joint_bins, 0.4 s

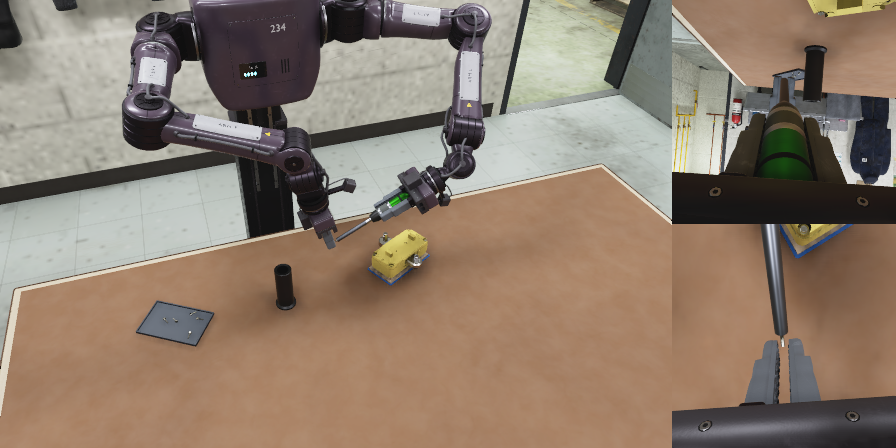R joints 83 14 -103 90 -61 -3 -106, 443 58 863, 0 25 -97, 100 0 0, 7. L joints 85 71 -118 98 -20 49 42, 443 191 923, 0 -90 -44, 100 0 0, 29. Torso joints 752. Base. Camera 1359 -214 1736, -72 23 -65, 31 95 -1

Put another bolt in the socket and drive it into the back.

126 134 131 132 127 126 141 20 167 125 128 139 71 97 127 0 128 128 128 128
